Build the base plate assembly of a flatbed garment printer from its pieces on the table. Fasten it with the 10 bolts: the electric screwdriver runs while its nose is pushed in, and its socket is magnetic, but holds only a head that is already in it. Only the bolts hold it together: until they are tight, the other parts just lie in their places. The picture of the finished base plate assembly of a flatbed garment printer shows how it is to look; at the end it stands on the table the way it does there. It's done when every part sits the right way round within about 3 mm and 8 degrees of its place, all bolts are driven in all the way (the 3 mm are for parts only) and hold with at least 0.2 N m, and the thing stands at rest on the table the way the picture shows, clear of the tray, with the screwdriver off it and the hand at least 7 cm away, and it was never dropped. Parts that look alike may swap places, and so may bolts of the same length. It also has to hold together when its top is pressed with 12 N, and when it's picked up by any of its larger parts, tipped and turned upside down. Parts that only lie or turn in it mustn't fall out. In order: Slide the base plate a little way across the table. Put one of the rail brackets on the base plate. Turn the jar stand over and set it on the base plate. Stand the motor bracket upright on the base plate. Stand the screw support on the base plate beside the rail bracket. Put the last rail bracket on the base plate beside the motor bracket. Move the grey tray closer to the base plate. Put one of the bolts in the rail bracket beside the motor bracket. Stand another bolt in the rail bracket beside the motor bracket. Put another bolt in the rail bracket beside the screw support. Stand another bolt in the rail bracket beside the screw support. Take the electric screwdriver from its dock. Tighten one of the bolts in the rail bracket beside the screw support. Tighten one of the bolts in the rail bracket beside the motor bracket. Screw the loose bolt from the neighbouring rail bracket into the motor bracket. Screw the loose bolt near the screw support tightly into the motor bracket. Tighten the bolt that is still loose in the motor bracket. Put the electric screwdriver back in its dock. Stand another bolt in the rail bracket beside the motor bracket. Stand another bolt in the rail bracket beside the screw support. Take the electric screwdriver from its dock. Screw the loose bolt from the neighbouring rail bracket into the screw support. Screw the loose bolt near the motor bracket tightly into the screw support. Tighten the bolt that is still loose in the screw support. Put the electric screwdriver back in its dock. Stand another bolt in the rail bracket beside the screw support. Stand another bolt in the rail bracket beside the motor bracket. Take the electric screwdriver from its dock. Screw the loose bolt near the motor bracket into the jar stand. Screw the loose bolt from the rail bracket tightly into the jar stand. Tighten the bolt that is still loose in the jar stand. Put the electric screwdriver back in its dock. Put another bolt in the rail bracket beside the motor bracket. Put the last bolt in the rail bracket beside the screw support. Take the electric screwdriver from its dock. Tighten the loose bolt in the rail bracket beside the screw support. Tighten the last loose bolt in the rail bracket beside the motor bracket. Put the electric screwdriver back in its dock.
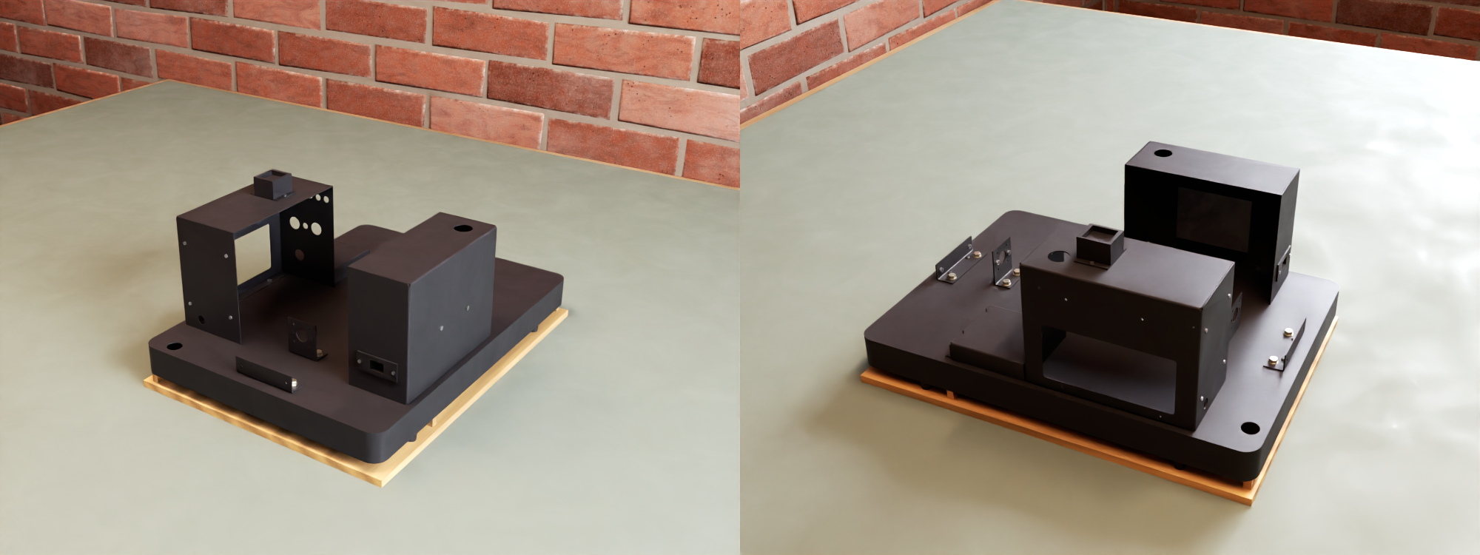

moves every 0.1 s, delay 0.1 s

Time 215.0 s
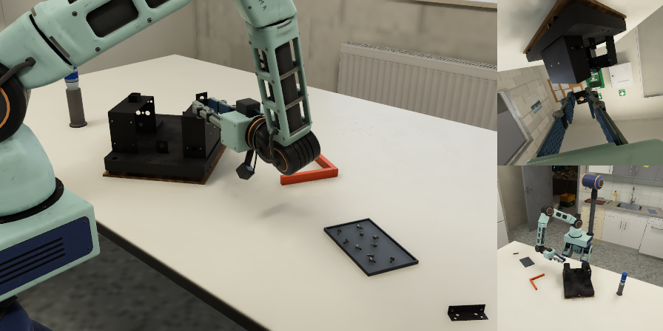C525 R483588508443500582418500443027e499506429

R499505500
R499505500499500499500
R500506501
R500505501
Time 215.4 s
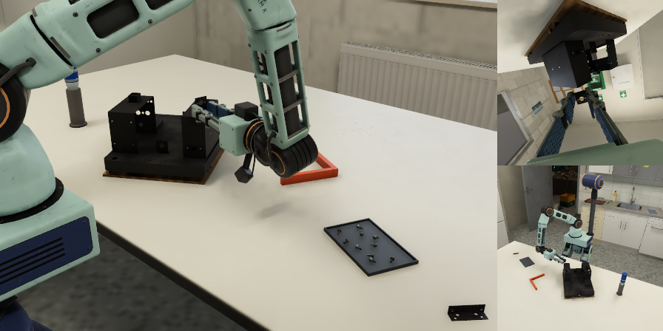C525 R482590508443502582418500443027e499507430

R500503500499500500500
hold
hold
hold
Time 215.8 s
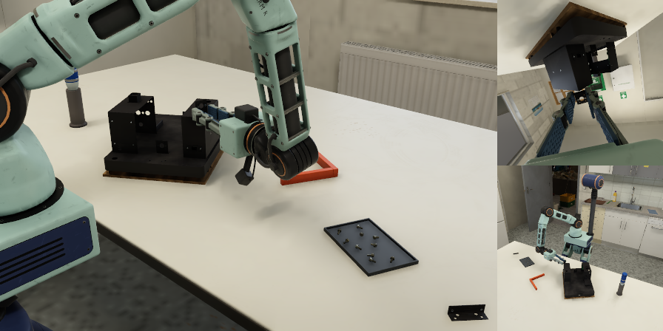C525 R482591508443503582418500443027e499507430

hold
R500501500
R500503500
R500503500
R500502500
hold
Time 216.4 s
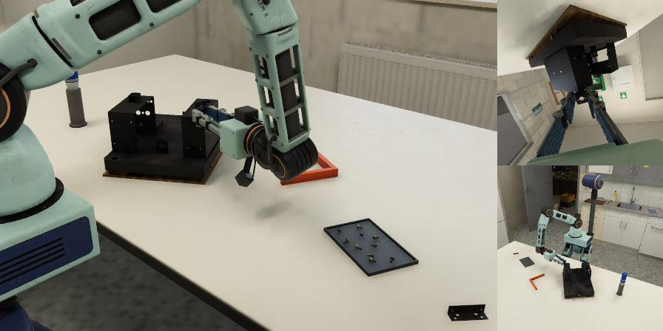C525 R483592508443503582418500443027e500508430

hold
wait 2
R500500500500500500507
hold
R500500500500500500508
